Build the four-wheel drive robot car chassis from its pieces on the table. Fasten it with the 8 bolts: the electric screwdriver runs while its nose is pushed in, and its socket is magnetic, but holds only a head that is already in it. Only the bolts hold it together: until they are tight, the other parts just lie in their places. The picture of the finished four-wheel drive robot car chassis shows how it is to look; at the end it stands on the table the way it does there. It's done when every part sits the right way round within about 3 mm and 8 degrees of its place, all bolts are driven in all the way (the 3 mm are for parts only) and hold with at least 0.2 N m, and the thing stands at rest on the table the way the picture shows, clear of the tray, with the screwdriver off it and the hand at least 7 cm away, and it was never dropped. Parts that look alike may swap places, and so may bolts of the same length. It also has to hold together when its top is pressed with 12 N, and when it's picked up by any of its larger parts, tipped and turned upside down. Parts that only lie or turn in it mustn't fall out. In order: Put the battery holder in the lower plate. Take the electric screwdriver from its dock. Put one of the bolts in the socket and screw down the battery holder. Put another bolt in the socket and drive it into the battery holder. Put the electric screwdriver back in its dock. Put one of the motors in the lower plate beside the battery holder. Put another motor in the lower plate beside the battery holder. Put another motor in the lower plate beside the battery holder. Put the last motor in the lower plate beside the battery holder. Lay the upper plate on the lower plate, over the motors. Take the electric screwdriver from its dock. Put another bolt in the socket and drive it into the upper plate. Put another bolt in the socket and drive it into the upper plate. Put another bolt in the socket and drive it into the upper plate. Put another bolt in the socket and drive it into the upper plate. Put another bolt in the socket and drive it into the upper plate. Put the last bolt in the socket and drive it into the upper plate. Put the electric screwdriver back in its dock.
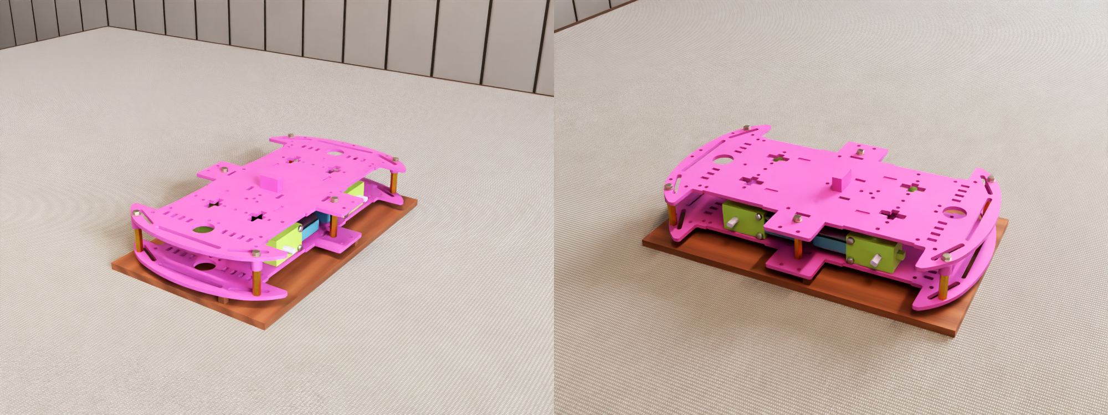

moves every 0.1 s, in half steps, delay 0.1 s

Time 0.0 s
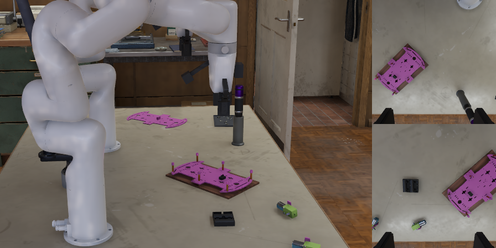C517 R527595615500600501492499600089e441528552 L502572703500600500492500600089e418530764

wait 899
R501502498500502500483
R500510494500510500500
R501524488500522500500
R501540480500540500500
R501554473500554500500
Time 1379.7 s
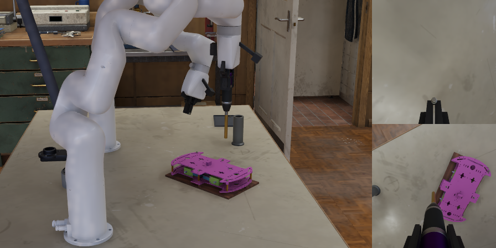C517 R536594686499600500465499406031e472540603 L503644780472591468427459446002e447529747

R501496511502504501500 L519492404466522487500
L533496405467520485500
L539498407467520483500
L537498408470518482500
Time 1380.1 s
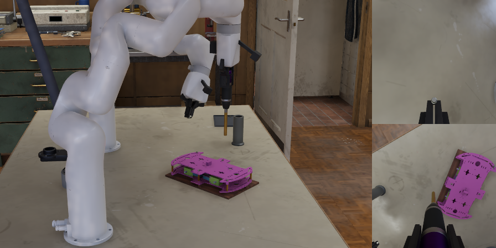C517 R536594689498600500463500407031e473541604 L508643759475584451415457470002e448529746

L535502408470516480500
R500498500 L533510407470516480500
L530512409472516480500
L534508412475514479500
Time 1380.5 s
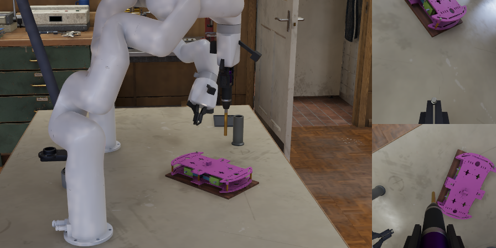C517 R536593688498600500463500407031e473540604 L515644738478575437406466491002e452530745

L540508411475512479500
L545510417475512479500
L553510417475510477500
L561508419477510477500
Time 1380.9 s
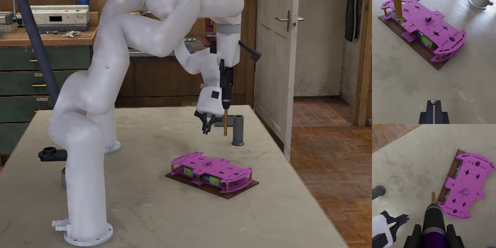C517 R536593689498600500463500407031e473540604 L524645719482564425402481507002e460534744

L561508425478508480500
L554510427482506481500e544526489
L535512431487504486500
L517514434494500492500
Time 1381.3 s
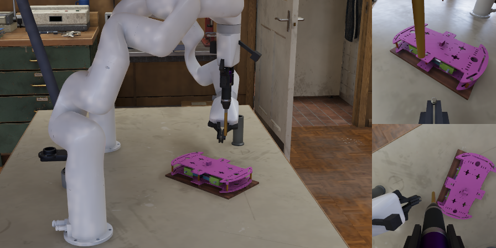C517 R536593689498600500463500407031e473540604 L535647702486555418401497516002e469539742

L506512454497498497500
L500508469
L501506488
hold
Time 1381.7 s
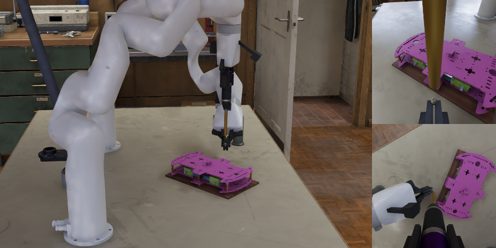C517 R536593688498600500463500407031e473541604 L537649693487553416401500515002e471540741

hold
hold
hold
hold
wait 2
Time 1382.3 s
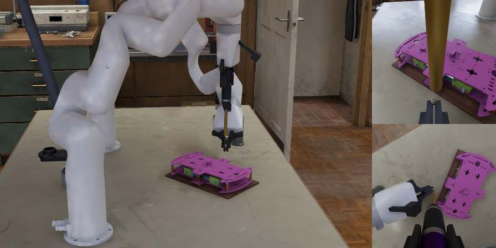C517 R536593688498600500463500407031e473540604 L537650693487553416401500515002e471540741

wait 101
R502504501
R502516501
R502528501
R502530499
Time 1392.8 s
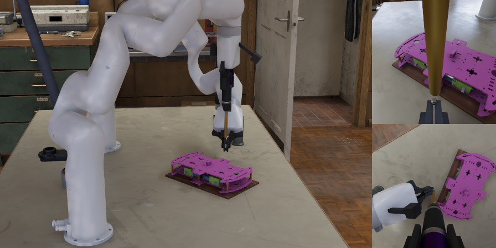C517 R536597689498600500463500407031e473541604 L537650693487553416401500515002e471540741

R502522499500500500500
R502514499 L500498500
R501508498
R501504498
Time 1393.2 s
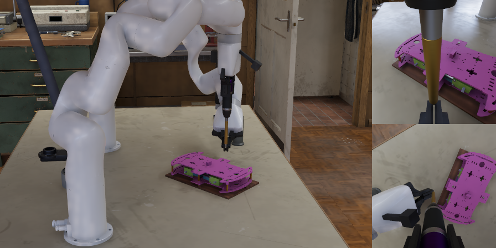C517 R536601688498600500463500407031e473540603 L537649693487553416401500515002e470540741

R500504500500494500500
R500504500498480499500
R500502500498482499500 L500498500
R500502500500502500500
